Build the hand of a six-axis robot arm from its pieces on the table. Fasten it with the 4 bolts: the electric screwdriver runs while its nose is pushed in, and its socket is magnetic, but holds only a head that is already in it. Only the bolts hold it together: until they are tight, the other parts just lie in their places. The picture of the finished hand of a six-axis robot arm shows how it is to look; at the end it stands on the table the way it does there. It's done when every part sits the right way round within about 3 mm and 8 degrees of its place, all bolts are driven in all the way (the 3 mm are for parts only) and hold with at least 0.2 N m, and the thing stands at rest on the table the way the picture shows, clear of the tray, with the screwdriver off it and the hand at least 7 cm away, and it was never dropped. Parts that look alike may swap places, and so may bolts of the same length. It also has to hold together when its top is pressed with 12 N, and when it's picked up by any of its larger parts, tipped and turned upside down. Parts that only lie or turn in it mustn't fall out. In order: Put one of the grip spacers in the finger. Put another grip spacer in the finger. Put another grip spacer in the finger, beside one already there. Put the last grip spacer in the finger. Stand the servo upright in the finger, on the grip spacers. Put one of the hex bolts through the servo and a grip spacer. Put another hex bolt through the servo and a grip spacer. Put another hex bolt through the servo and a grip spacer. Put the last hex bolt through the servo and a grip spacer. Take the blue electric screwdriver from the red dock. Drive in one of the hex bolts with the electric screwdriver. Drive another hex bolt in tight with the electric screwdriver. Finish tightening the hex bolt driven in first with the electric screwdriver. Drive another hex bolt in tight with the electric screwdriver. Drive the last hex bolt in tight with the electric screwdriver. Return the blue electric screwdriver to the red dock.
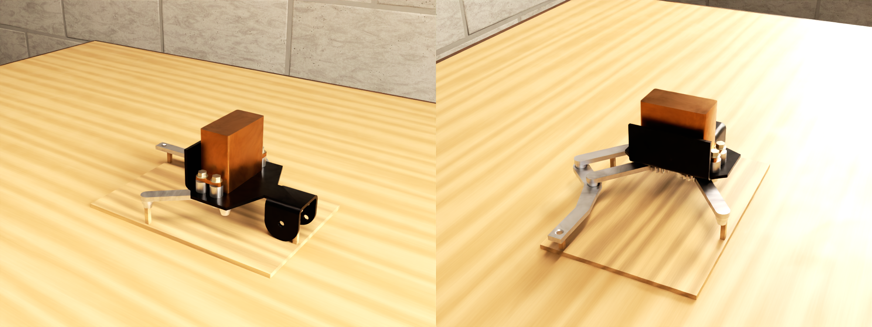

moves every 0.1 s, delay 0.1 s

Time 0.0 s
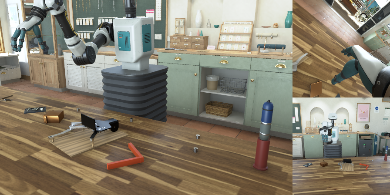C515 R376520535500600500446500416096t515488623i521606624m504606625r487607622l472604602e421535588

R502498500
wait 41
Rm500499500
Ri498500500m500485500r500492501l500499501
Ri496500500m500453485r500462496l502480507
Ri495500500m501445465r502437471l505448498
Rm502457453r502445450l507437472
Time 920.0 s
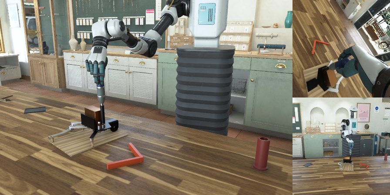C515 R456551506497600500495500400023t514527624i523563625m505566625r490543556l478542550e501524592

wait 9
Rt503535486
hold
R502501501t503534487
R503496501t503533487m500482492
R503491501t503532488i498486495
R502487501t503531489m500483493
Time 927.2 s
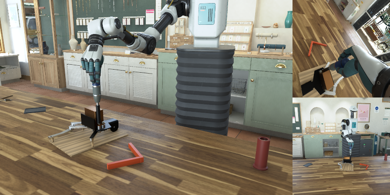C515 R452549503498600497495497400023t514527624i523564625m506566625r490543556l478542550e500520589

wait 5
Rt504533487i498484494m500481491
R502502501t504534487
R502503501
hold
Rt504535486
R501503501
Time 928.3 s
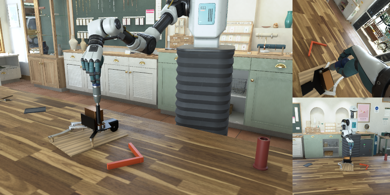C515 R452549503498600497495497400023t514527624i523563625m507566625r490543556l478542550e500520589

hold
R502504501
hold
R502504502
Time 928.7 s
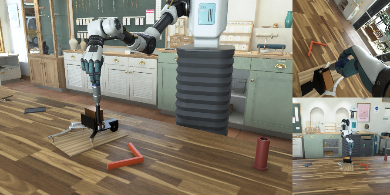C515 R452550502498600497495497400023t514527624i523563625m507566625r490543556l478542550e500520589

R502504502
Rt505535486
R502504502
R502504502
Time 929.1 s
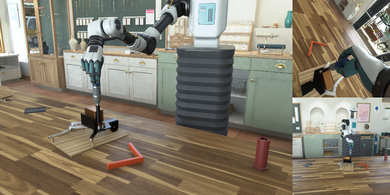C515 R452550503498600497495497400023t515527624i523563625m507566625r490543556l478542550e500520589

R502504502
R502504502
R502504501
R502505501
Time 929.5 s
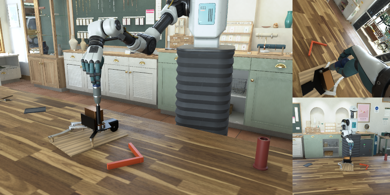C515 R452550503498600497495497400023t516527624i523563625m507566625r490543556l478542550e500520589

hold
hold
R502505501t503535486
hold
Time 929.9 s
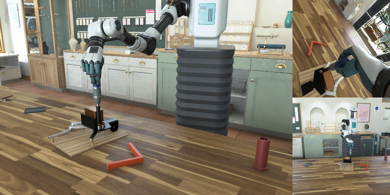C515 R452551503498600497495497400023t516527624i523563625m507566625r490543556l478542550e500520589

hold
hold
hold
hold
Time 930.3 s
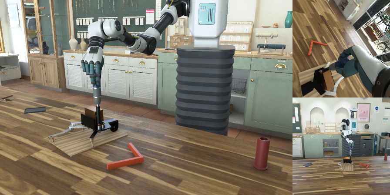C515 R452551503498600497495497400023t516527624i523563625m507566625r490543556l478542550e500520589

R502503502
hold
hold
hold
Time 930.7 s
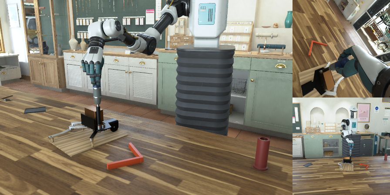C515 R453551503498600497495497400022t509526624i523560624m508567625r490543555l478542550e500520589

Rt512535486i498489496
Rt516536486
Rt512536486
Ri498487495
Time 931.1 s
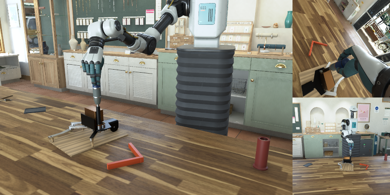C515 R452551503498600497495497400023t515527624i523563625m507566625r490543555l478542550e500520590

Rt505535486i498485495
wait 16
Rt504535486
hold
hold
Ri498486495
hold
hold
hold
hold
hold
hold
hold
hold
hold
hold
hold
R501501501t503533487
R501495501i498487495m498482492
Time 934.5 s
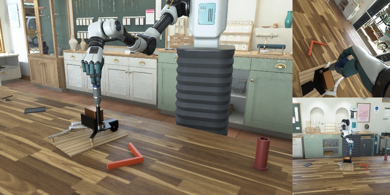C515 R453551503498600497495497400023t516527624i524563625m507566625r490543555l478542550e500520589

R502490502t503532488i498488496
R502486501t503531488m498483493
R502478499
R504470497499500500500t503530489
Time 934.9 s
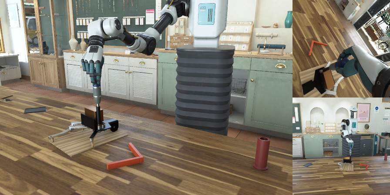C515 R452548503498600498495498400023t516527624i524563625m506566625r490543555l478542550e499519589

R506469497
R504465497
R501467501t502530489
R495474510i498489496
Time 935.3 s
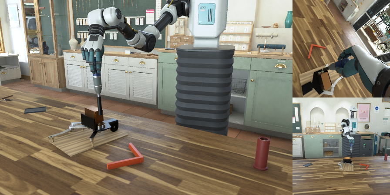C515 R454536501498600497495497400023t516527624i524563625m505566625r490543555l478542550e498515586

R489483520
R483491528
R480495532t501530489
R479497533
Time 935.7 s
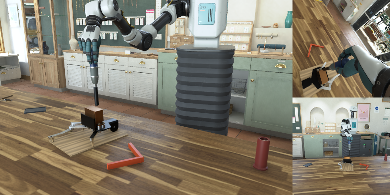C515 R448530510498600497495497400023t516527624i524563625m505566625r490543555l478542550e491516593

R480497532
R482498531
R485502528
R491513519
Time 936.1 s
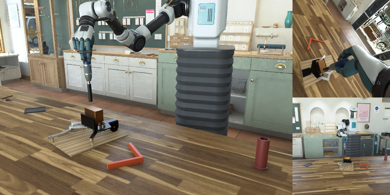C515 R439531523498600497495497400023t516527624i524563625m505566625r490543555l478542550e483517606

R497521509
R501524502
R503521498t501529489
R504517497
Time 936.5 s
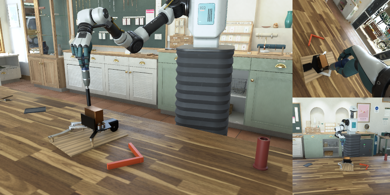C515 R437540526499600498495498400022t516527624i524562625m505566625r490543555l478542550e484520610

R503512498
R502505500
R502499500500500500500
hold
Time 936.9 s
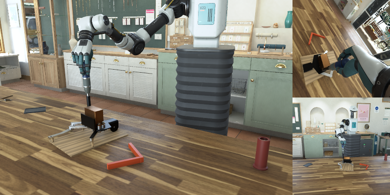C515 R437545525499600498495498400022t515527624i524562624m505566625r490543555l478542550e485521609

hold
R502497501
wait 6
Rt501529490
hold
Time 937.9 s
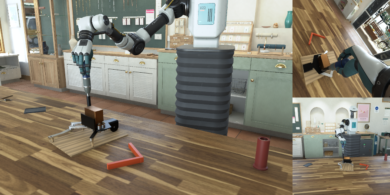C515 R438545525499600498495498400022t515527624i524562624m505566625r490543555l478542550e485521609

hold
hold
Rm501483493
Rt501530489
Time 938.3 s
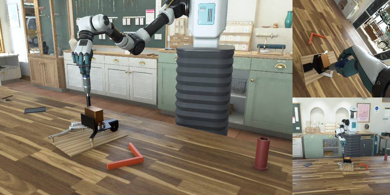C515 R438545525499600498495498400023t515527624i524562624m505566625r490543555l478542550e485521609

hold
hold
Rt503530489
hold
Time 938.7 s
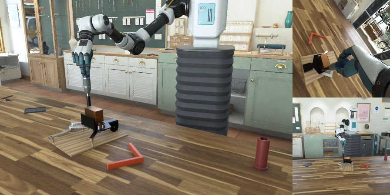C515 R438545525499600498495498400023t514527624i524562624m507567625r490543555l478542550e485521609

hold
hold
Rt504530489
hold
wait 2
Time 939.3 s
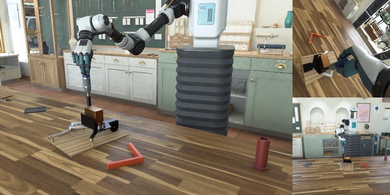C515 R438545525499600498495498400023t514527624i524562624m507567625r490543555l478542550e485521609

Rt504530489
hold
hold
hold
hold
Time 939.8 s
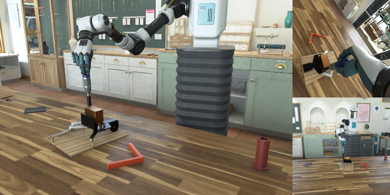C515 R438545525499600498495498400023t515527625i524562624m507567625r490543555l478542550e485521609

Rt504530489m498483492
hold
hold
hold
hold
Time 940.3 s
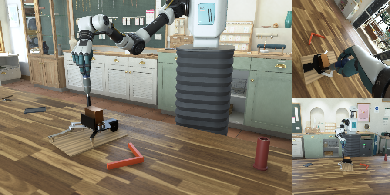C515 R438545525499600498495498400022t516527625i524562624m505566625r490543555l478542550e485521609

hold
Rt502530489
hold
R502498500
R503500499501500501500
R504501499501500502500
R504501499501500502500
